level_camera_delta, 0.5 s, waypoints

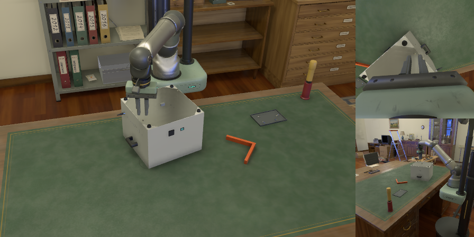R -116 828 1235, 1 100 0, -100 1 4, 18. Base. Camera 1065, 1 57 82, 100 -2 0

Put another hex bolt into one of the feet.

R578478546499436500502
